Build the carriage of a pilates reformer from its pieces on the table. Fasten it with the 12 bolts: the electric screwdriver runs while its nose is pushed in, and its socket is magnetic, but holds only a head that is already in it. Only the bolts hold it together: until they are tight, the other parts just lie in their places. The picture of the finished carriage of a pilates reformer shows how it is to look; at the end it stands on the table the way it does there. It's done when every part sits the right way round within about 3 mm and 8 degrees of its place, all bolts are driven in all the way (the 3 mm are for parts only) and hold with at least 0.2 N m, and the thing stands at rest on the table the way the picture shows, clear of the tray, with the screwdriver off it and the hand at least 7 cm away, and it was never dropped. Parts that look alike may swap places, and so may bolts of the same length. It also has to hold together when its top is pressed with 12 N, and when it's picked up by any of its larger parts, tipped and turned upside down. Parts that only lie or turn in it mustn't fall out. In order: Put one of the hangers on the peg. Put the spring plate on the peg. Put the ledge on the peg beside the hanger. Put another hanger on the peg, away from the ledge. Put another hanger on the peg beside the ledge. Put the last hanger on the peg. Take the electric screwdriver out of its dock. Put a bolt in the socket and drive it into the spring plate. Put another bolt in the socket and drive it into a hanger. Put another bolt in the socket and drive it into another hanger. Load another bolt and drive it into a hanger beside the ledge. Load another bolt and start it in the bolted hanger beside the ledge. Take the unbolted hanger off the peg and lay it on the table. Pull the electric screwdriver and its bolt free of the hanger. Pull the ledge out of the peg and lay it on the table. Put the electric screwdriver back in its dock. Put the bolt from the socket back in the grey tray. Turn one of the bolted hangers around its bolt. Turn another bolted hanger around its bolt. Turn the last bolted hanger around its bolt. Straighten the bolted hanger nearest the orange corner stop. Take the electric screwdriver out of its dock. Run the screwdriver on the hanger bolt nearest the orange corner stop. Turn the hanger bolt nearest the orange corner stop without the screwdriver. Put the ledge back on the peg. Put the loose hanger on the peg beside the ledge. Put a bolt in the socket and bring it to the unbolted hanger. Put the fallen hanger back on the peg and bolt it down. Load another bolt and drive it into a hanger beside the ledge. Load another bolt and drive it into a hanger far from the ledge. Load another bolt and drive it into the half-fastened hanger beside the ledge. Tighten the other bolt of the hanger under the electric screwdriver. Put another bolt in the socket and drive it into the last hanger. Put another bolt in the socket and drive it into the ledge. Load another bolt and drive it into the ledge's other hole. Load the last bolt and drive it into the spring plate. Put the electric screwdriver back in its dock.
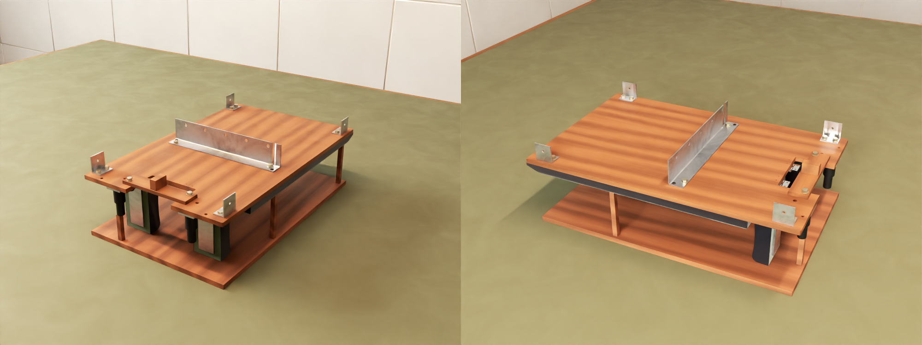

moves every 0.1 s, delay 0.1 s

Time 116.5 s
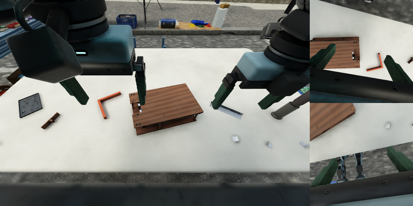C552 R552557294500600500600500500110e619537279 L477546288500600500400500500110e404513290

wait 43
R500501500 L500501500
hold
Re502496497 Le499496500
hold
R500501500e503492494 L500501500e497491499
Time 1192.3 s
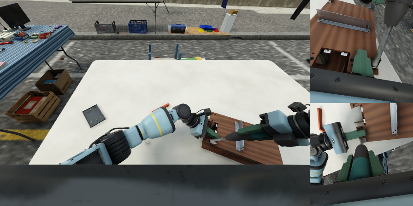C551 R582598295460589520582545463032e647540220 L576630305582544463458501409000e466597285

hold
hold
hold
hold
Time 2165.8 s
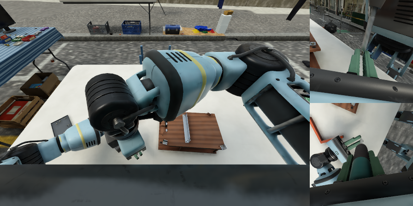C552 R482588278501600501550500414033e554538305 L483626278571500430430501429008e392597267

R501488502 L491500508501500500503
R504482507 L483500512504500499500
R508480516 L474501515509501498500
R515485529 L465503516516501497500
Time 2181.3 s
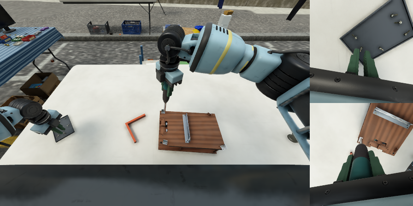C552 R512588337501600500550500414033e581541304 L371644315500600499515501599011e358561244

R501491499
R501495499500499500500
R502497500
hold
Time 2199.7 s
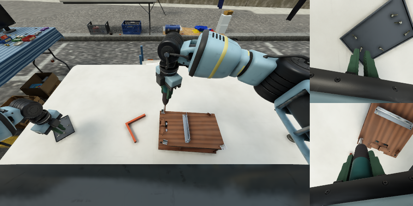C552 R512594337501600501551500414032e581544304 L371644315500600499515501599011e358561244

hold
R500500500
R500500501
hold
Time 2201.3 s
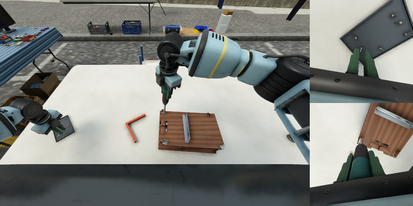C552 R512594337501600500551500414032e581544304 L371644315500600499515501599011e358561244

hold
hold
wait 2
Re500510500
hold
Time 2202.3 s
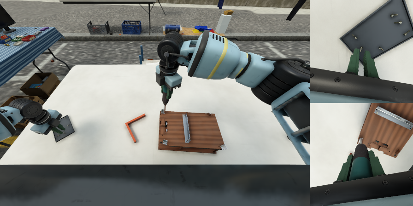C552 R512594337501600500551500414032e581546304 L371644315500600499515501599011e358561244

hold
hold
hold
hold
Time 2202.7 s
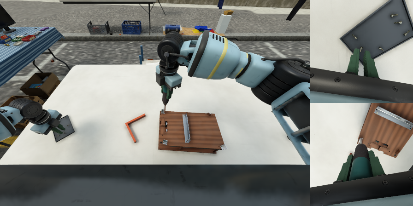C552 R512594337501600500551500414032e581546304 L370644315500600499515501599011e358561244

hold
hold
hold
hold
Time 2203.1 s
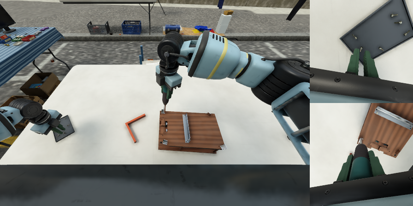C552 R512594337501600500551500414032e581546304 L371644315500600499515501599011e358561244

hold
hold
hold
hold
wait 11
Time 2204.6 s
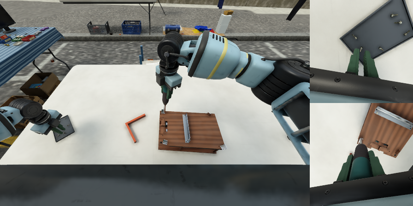C552 R512594337501600500551500414032e581546304 L371644315500600499515501599011e358561244

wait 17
R500500500
R500506500
R500511500
R500511500
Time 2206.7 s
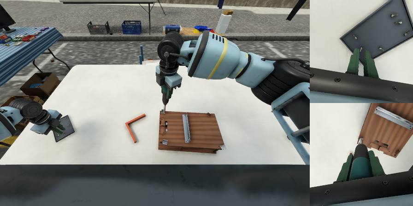C552 R512595337501600501551500414032e580547304 L370644315500600499515500599011e358561244

hold
R500505500500501500500
hold
R500504500
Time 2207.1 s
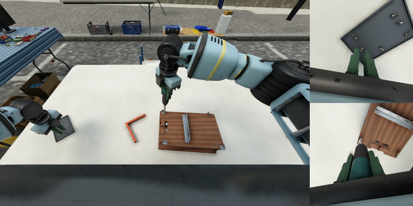C552 R512596337501600501550500414032e580547304 L371644315500600499515501599011e358561244

R500505500
hold
R500505501
hold
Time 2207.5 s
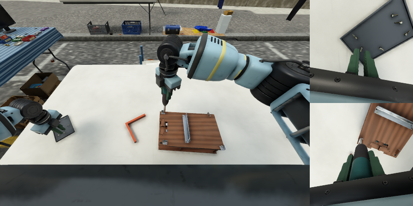C552 R512596337501600500550500414032e580547304 L371644315500600499515501599011e358561244

R500505500500501500500
hold
R501505500
hold
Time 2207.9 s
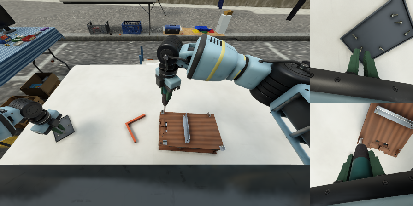C552 R512596337501600500550500413032e580547304 L371644315500600499515501599011e358561244

R500505500
R500505500
R500506501500501500500
hold
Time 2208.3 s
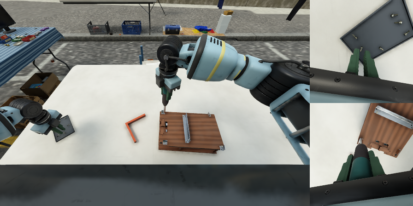C552 R512596337501600500549500413032e580547304 L370644315500600500515500599011e358561244

hold
R500507500
hold
R500506501
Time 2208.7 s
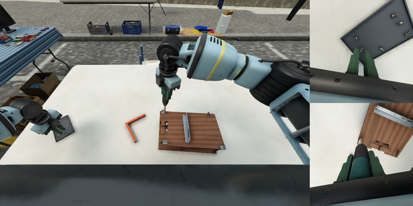C552 R512596337502600500549499413032e580547304 L371644315500600499515501599011e358561244

R500506501500501501500
hold
R500505500
R500502500
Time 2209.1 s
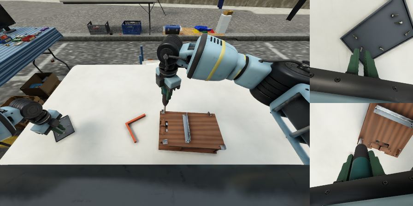C552 R512596337501600500548499412032e580547304 L371644315500600499515501599011e358561244

R500499501
hold
hold
R500502500
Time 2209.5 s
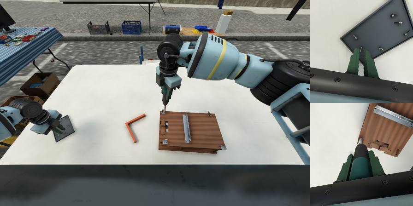C552 R512595337501600500548499412032e580547304 L371644315500600499515501599011e358561244

hold
hold
hold
Re500508499
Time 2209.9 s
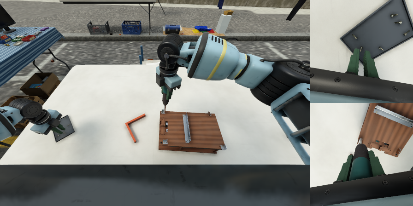C552 R512595337501600500548500412032e580547304 L370644315500600499515501599011e358561244

hold
hold
hold
hold
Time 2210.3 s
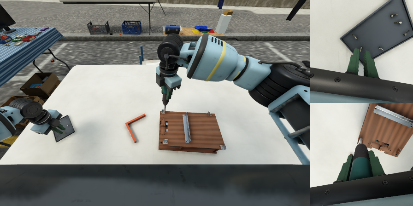C552 R512595337501600500548500412032e580549304 L370644315500600499515501599011e358561244

hold
hold
hold
hold
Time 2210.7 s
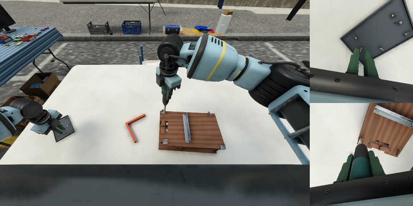C552 R512595337501600500548500412032e580549304 L370644315500600499515501599011e358561244

hold
hold
hold
hold
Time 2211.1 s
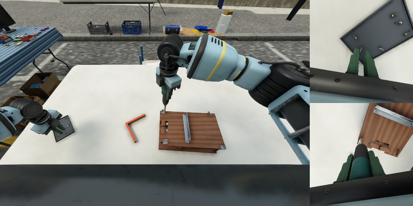C552 R512595337501600500548500412032e580549304 L370644315500600499515501599011e358561244

hold
hold
hold
hold
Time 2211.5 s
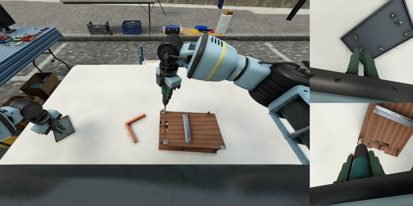C552 R512595337501600500548500412032e580549304 L371644315500600499515501599011e358561244

hold
hold
hold
hold
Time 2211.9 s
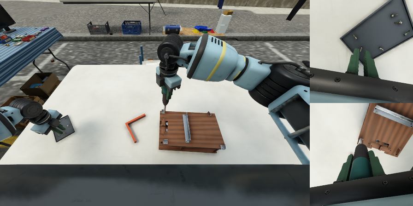C552 R512595337501600500548500412032e580549304 L371644315500600499515501599011e358561244

hold
hold
hold
R499500500
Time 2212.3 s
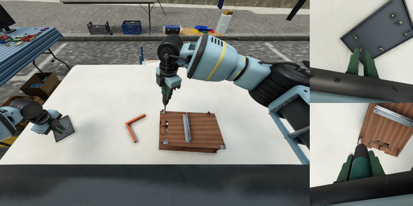C552 R512595337501600500548500412032e580549304 L371644315500600499515501599011e358561244

R499498500
R499498500
hold
hold
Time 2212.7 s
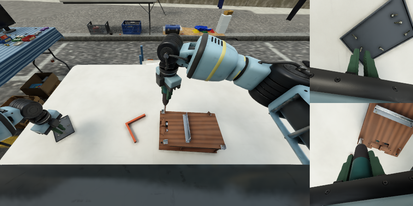C552 R512595337501600500548499412032e580549304 L371644315500600499515501599011e358561244

R500499500
hold
R500500500
hold
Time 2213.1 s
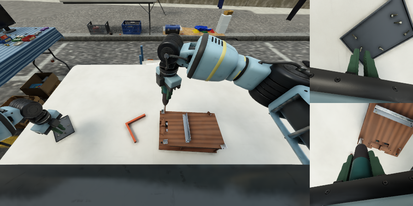C552 R512595337501600500548500412032e580549303 L370644315500600499515501599011e358561244

R500501500
hold
hold
hold
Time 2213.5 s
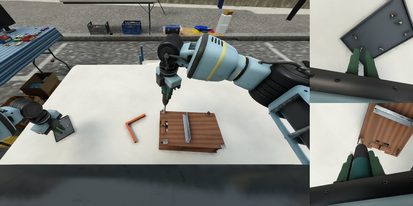C552 R512595337501600500548500412032e580549304 L371644315500600499515501599011e358561244

hold
hold
hold
R499501500500501500500
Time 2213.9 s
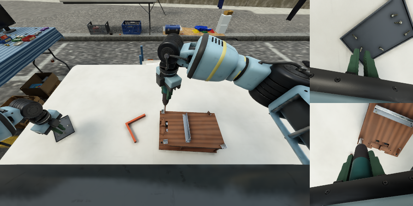C552 R512595337501600500548500412032e580549304 L370644315500600499515501599011e358561244

hold
R500501500
hold
hold
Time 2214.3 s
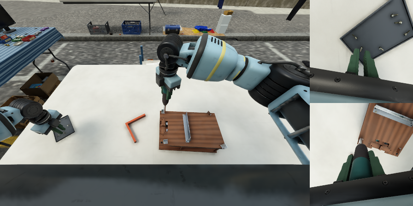C552 R512595337501600500547500412032e580549304 L370644315500600499515501599011e358561244

hold
R500502500
R500506500
R500508500500501500500
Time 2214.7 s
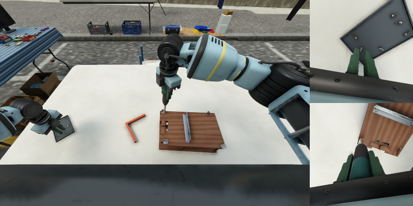C552 R512596337501600500547500412032e580549304 L371644315500600499515501599011e358561244

R499502500
R499497500
hold
R500500501
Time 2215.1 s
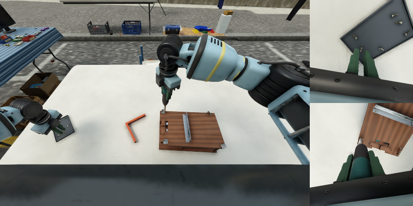C552 R512595337502600500547500412032e580549304 L370644315500600499515501599011e358561244

hold
hold
hold
hold
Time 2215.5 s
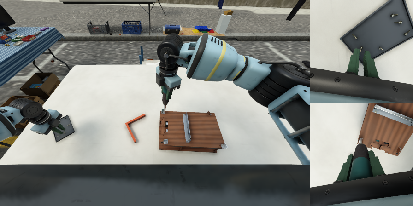C552 R512595337501600500547500411032e580549304 L371644315500600499515501599011e358561244

hold
hold
hold
hold
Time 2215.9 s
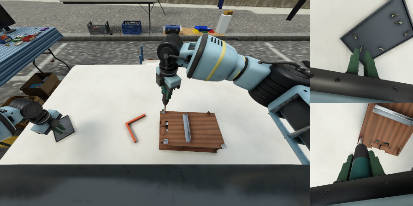C552 R512595337501600500547500411032e580549304 L371644315500600499515501599011e358561244

R500505500500501501500
R500508499
R500503499
R499497500
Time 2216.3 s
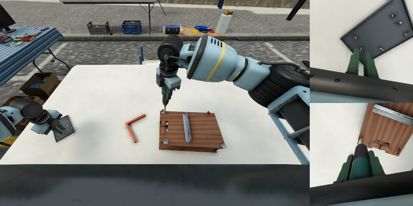C552 R512596337501600501546500411032e580549304 L371644315500600499515501599011e358561244

R499497500
R500500500500500500500
hold
hold
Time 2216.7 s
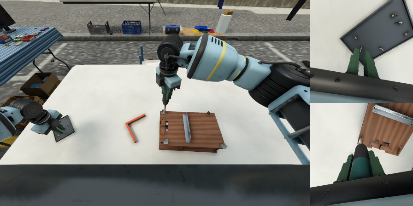C552 R512595337501600500546500411032e580549303 L370644315500600499515501599011e358561244

hold
hold
hold
hold
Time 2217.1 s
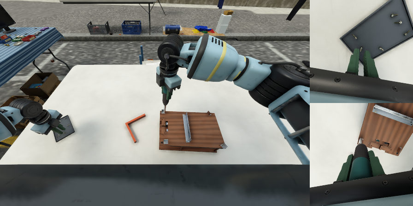C552 R512595337501600500546500411032e580549304 L371644315500600499515501599011e358561244

R500497500
R500495500
hold
hold
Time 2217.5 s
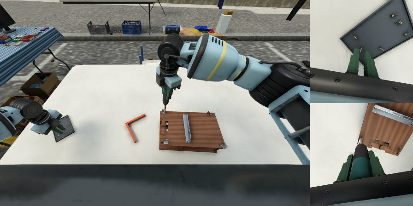C552 R512594337501600500546500411032e581548303 L371644315500600499515501599011e358561244

hold
hold
hold
hold
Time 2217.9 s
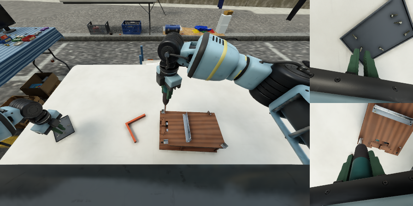C552 R512594337501600500546500411032e580548304 L370644315500600499515501599011e358561244

hold
hold
hold
hold
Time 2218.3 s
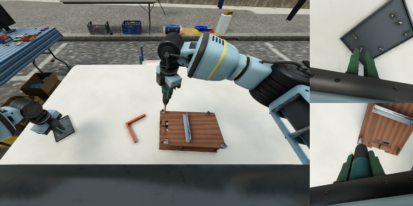C552 R512594337501600500546500411032e580548303 L370644315500600499515501599011e358561244

hold
hold
hold
hold
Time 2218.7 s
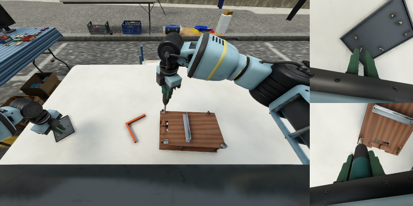C552 R512594337501600500546500411032e580548303 L371644315500600499515501599011e358561244

hold
hold
hold
hold
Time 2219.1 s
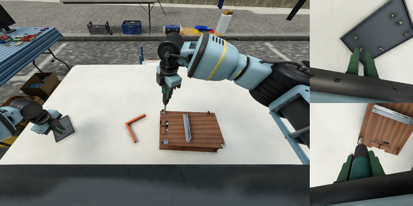C552 R512594337501600500546500411032e580548303 L371644315500600499515501599011e358561244

hold
hold
hold
hold
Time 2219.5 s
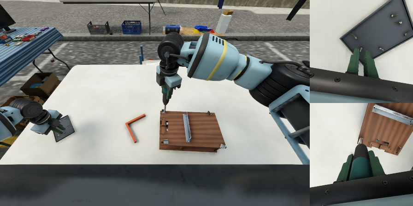C552 R512594337501600500546500411032e580548303 L371644315500600499515501599011e358561244

hold
hold
hold
hold
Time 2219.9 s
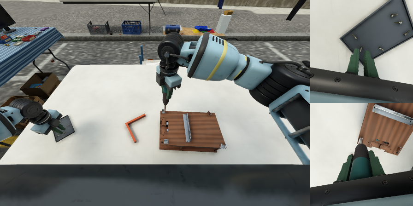C552 R512594337501600500546500411032e580548303 L371644315500600499515501599011e358561244

hold
hold
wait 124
R499497500
R499495500
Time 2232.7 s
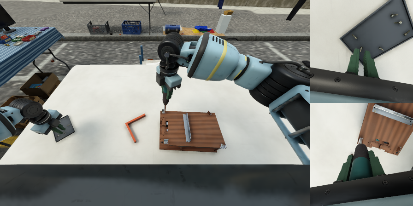C552 R512594337501600500546500411032e580548304 L371644315500600499515501599011e358561244

R498495500
R497497500
R496498500
R496498501
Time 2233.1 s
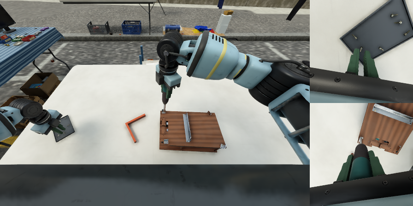C552 R511593337501600500546500411032e579548304 L371644315500600499515501599011e358561244

R496499501
R497500500
R498500500
R499501500
